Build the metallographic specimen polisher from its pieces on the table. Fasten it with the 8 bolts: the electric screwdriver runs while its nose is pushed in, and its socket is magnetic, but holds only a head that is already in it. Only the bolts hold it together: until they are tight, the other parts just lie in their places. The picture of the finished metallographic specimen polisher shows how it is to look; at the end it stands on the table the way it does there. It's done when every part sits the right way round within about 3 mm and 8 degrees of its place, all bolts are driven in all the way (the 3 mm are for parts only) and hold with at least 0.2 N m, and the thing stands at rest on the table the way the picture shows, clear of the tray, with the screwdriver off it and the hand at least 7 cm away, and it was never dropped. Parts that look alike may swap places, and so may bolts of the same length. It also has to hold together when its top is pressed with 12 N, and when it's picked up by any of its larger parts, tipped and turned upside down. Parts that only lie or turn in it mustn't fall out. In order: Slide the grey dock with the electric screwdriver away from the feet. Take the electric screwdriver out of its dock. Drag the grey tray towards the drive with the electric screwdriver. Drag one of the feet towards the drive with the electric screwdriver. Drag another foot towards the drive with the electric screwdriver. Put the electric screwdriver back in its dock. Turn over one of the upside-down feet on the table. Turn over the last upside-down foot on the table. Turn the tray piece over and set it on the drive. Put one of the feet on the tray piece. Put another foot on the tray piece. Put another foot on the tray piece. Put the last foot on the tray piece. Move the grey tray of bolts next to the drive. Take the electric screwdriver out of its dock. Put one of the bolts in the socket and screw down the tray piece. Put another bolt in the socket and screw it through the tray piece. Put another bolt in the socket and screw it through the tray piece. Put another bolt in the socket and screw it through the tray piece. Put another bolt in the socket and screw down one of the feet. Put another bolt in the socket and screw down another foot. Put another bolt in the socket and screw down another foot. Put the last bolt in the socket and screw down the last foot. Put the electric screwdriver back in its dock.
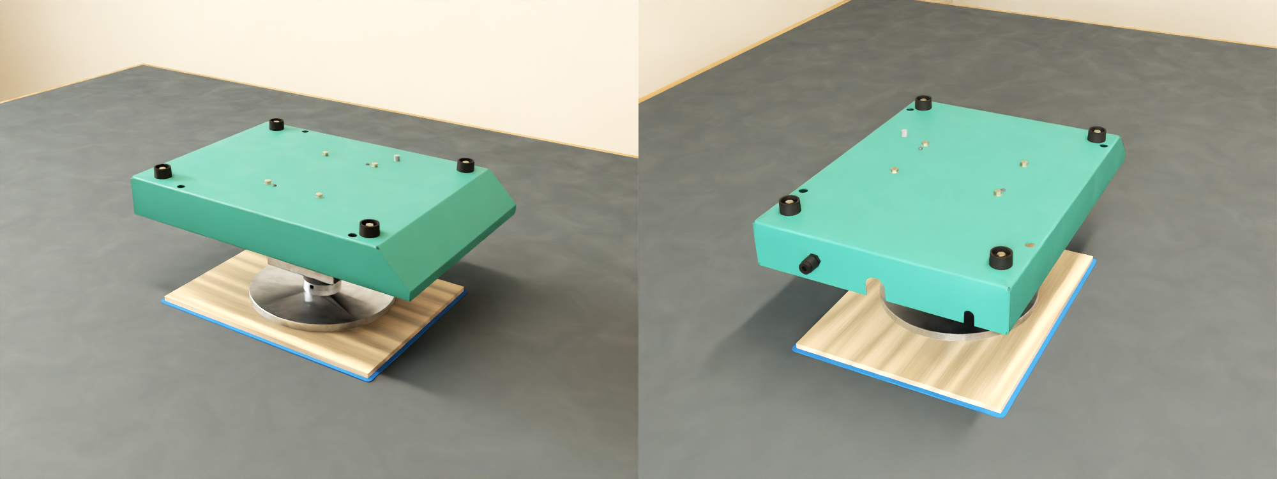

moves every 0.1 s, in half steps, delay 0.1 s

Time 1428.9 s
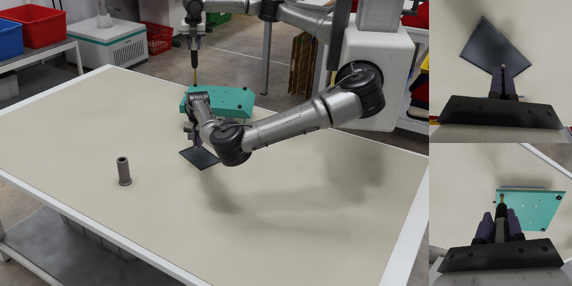C532 R481651678500599511600500502028e561613688 L486711582496600504411495545002e512660502

L509484497489584536500
R502510499 L509488497488580544500
L507490495487576553500
R502512499 L505492496488568562500
L501492497489562567500
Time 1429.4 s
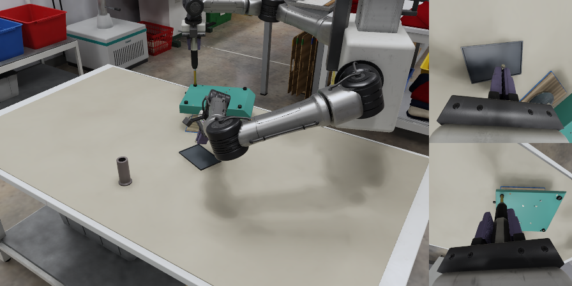C532 R481652678499599511600501502028e561613688 L488708581461592508472480594002e509653498

L497494499491556573500
L496494499493550579500
R502510499 L494494500498542579500
L493492505502538578500
L491492505505532568500e506516494
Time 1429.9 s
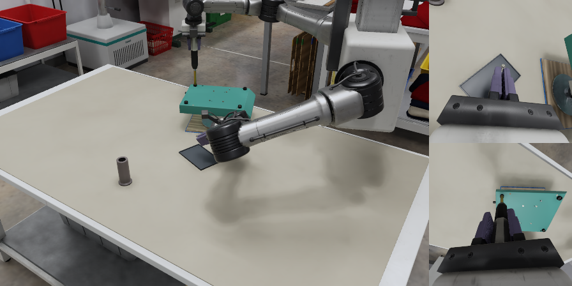C532 R481652678499599511600501502028e561613688 L487707581419550531529488595002e509652493

R500512500 L491494503506524555500
L494494502505516539500
R500510500 L498496501503512527500
L499496498503506514500
hold
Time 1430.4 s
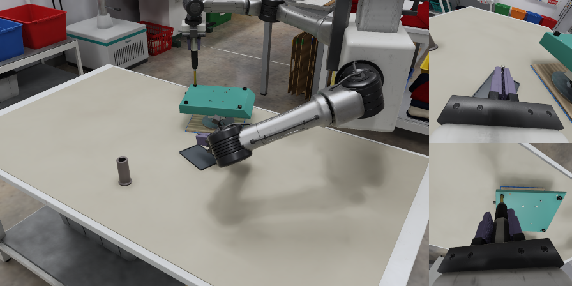C532 R481652678499599511600501502028e561613688 L485705582413515548548500587002e511655492

hold
L500500500500500500500
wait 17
R500508500
R502500499
R502492499
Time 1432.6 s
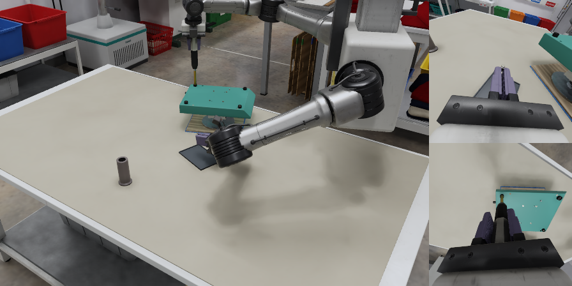C532 R481652678499599511600500502028e561613688 L485705582413514548548500587002e511656492

R503486501
R501474497
R502454489500502500500
R501450468500506500500
R507472430498514501500e492482488
